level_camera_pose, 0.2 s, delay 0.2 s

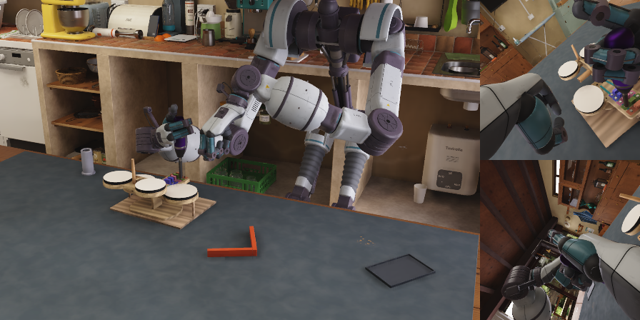R -120 522 1649, 94 -34 -7, -12 -11 -99, 0, tips 90 115 98, 31 49 97, 7 40 79. L -69 611 1553, 0 100 0, 62 0 79, 0, tips 24 -44 134, 27 -72 135, 9 -54 93. Base. Camera 1547, 0 37 93, 100 0 0
R470630662594466493488489401000t500500500i500500500m500500500 L483653638500600500562500579000t500500500i500500500m500500500 B500500500

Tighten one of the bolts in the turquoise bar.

R470630662594468490486488402000t494503501i500499494m500502494 Lt500500499i500501500
